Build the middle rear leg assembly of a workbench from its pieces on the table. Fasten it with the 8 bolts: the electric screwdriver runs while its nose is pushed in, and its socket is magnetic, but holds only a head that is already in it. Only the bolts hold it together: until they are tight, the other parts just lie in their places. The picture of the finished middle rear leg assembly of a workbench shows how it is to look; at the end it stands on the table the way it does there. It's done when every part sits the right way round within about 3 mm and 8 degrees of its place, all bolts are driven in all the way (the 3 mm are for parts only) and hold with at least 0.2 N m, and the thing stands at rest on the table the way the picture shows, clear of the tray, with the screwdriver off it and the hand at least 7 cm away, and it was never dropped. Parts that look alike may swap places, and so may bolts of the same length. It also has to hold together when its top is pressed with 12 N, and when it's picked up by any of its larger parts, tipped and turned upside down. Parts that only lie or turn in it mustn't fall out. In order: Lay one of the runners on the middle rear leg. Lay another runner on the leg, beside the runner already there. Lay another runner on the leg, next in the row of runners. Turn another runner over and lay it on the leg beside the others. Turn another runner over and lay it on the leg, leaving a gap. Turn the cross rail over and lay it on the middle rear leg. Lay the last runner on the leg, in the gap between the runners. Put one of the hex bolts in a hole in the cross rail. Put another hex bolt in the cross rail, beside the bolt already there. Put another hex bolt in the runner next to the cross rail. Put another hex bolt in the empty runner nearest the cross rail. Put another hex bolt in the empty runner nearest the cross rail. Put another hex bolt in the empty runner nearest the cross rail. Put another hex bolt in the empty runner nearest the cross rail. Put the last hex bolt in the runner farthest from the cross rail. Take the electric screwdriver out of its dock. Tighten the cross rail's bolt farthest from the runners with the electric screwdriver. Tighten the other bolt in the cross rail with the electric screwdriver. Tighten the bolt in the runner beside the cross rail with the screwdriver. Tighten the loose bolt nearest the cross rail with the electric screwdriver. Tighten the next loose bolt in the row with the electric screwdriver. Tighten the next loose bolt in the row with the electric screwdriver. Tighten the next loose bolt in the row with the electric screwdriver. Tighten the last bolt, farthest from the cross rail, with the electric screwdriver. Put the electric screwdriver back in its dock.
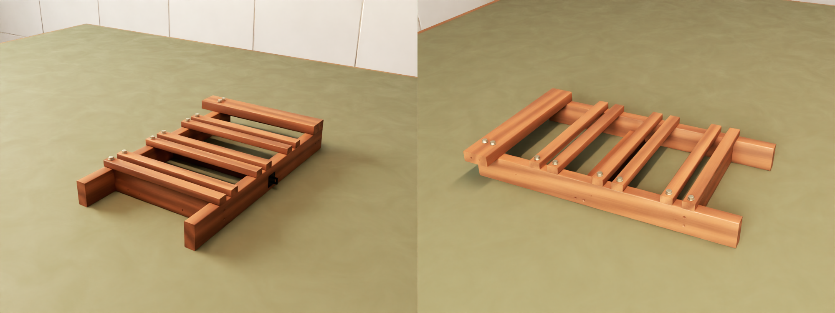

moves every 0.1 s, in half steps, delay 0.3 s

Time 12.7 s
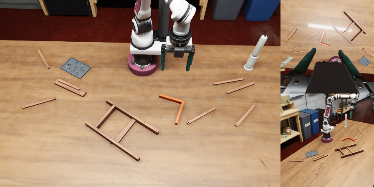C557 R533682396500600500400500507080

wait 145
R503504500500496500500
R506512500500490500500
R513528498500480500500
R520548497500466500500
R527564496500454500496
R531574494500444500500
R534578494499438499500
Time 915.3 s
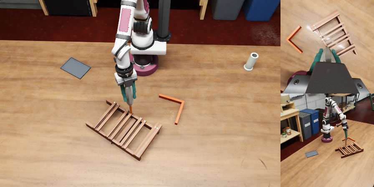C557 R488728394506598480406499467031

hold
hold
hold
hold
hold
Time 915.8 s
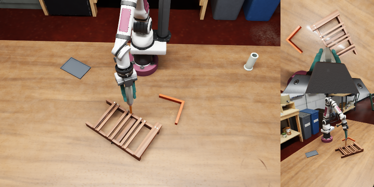C557 R488728394506598480406499467031

hold
hold
R499502499
R497502497501500499500
R493500496503500494500
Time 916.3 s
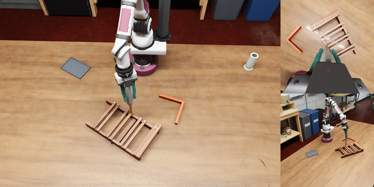C557 R488728394506598480406499467031

R489498494503500491500
R482500493504500484500
R476500490506502480500
R473502490507502479500
R470504490507500479500
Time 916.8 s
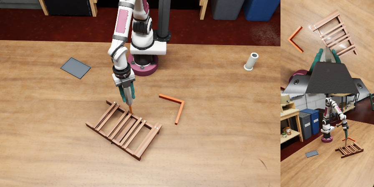C557 R486728393511598482406504466031

R467506490507500479500
R466508489507502479500
R467508488506502480500
R473506487504502484500
R483500492501502490500
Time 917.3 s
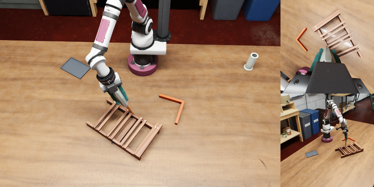C557 R479729391532594490409528468030

R493494496
R501484501497500506500
R509476506497498511500
R516476510494496517500
R520480514490496521500
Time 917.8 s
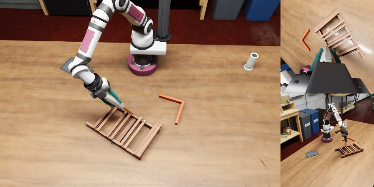C557 R474729389545589494414541470030

R521484515489494523500
R521488515490492524500
R521490515492492523500
R521490515492492523500
R519492515493492521500
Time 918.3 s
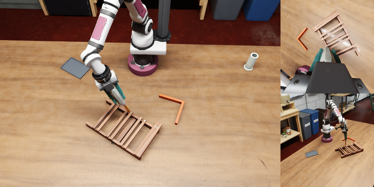C557 R478725392529595488409524465030

R516498513494494517500
R510496507497496509500
R504496504
hold
hold
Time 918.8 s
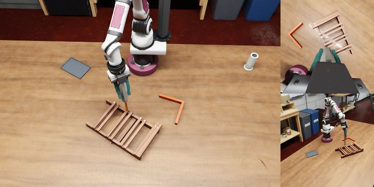C557 R483723395510598482409501458029

hold
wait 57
R500500503499500501500
R500504506
R500506508
R500504508
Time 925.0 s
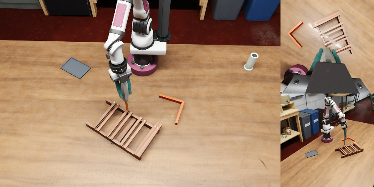C557 R483723396509598482410500457030

R501502507499500501500
R500500503
hold
hold
hold
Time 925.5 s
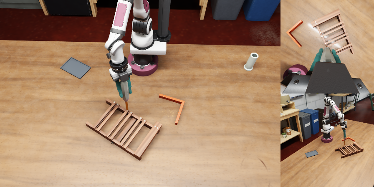C557 R483725398508598481410499457030

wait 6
R499498501
hold
R499500501
hold
hold
hold
hold
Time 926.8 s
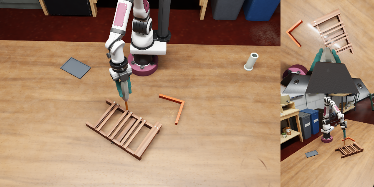C557 R483725398508598481410499457030

hold
hold
hold
hold
hold
hold
R501496501
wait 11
R501500501
R501502501
R500504500
R500504500
hold
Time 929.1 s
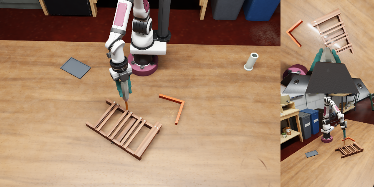C557 R483725398508598481410499457030

hold
R500502500
R499502499
R497502497
R499504499
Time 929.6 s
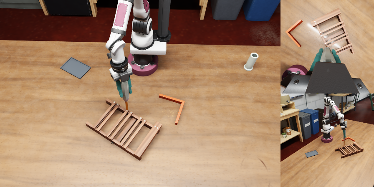C557 R483726398507598480410498457030

R500506500
hold
hold
hold
R500502500
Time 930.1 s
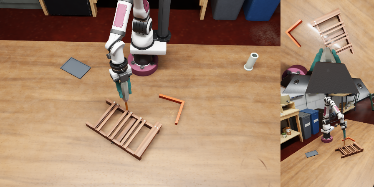C557 R483726398508598481410499457030

R499504499
hold
R499502501
R501504501
hold
hold
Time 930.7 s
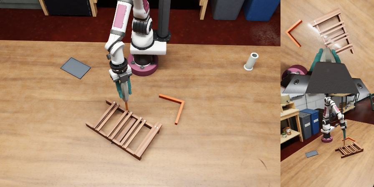C557 R483726398508598481410499457030

hold
R499504501
hold
R500504500
hold
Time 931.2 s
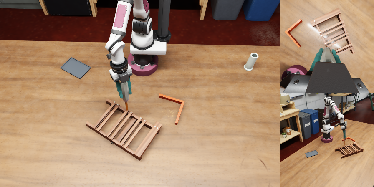C557 R483727398508598480410499457030

R500506500
hold
hold
hold
R500506500
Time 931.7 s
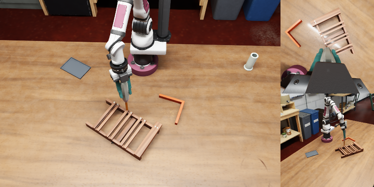C557 R483727398508598480410499457030

hold
hold
hold
R500506500
hold
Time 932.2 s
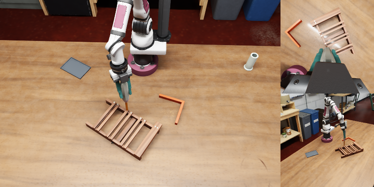C557 R483727398508598480410499457030

R500504500
hold
hold
hold
hold
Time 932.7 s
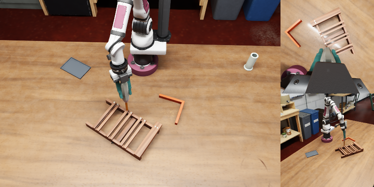C557 R483727398508598481410499457030

hold
hold
hold
hold
hold
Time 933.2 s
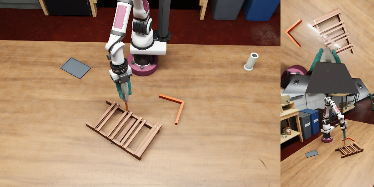C557 R483727398508598481410499457030

hold
hold
hold
hold
hold
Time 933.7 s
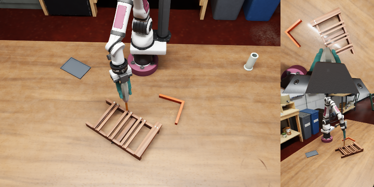C557 R483727398508598481410499457030

hold
hold
hold
hold
hold
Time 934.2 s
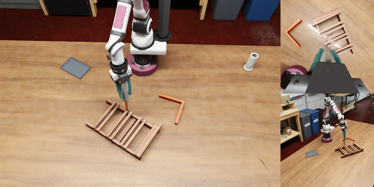C557 R483727398508598481410499457030

hold
hold
hold
hold
hold
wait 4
